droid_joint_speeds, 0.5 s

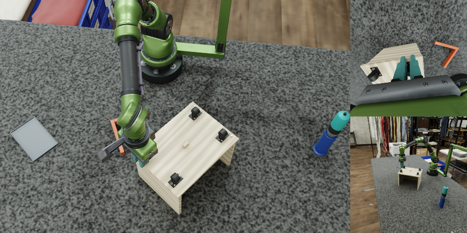R joints 13 30 25 80 -38 87 -155, 473 31 185, 0 0 -100, -60 -80 0, 13. Camera 894 192 1108, -52 -8 -85, -13 99 -1

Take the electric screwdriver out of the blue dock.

[-0.07, -0.02, -0.02, -0.16, -0.11, 0.20, -0.08, 0.86]
